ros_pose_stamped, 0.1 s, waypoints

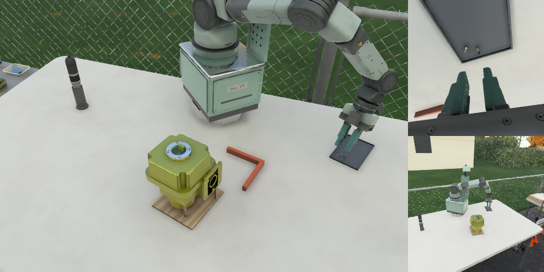R -235 416 63, 40 11 -91, -28 96 -1, 24. Camera 514 995 810, -32 -69 -65, -91 42 0
pose: {position: {x: -0.2348, y: 0.4155, z: 0.0634}, orientation: {x: -0.141, y: 0.966, z: 0.028, w: 0.213}}
gripper: {position: 0.0241}

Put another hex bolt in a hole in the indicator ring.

pose: {position: {x: -0.2381, y: 0.4198, z: 0.0458}, orientation: {x: -0.137, y: 0.968, z: 0.031, w: 0.210}}
